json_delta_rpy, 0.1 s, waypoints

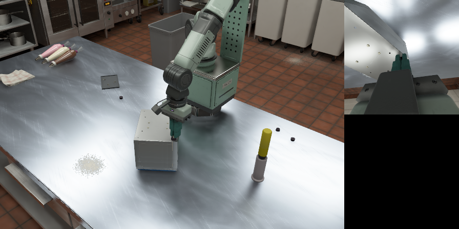R 425 189 173, 4 0 -100, -4 100 0, 6. Camera 1136 790 892, -62 -54 -57, -66 75 0

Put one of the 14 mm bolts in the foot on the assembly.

{"arm": {"position": {"x": -0.7, "y": 1.6, "z": 1.5}, "rotation": {"roll": -0.2, "pitch": 0.0, "yaw": -5.4}, "grip": 0.00}}
